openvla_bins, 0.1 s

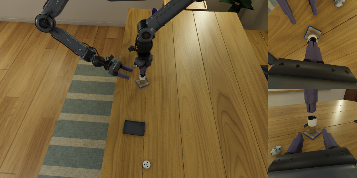R -29 -96 1122, 93 37 -2, -29 69 -66, 60. L 53 -104 1061, 0 58 82, 74 -55 39, 2. Base. Camera 918, 0 -58 -81

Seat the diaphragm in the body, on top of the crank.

128 128 128 128 128 128 162 128 127 126 128 127 127 16 128 128 128
